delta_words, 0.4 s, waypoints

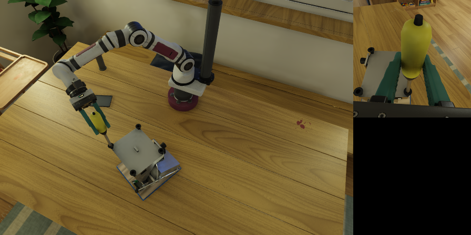R -264 703 428, 54 47 -70, -79 0 -61, 33. Camera 1054, 0 83 56, 100 1 0

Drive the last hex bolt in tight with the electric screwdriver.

R down 2 away 1 tipaway 0 close 33
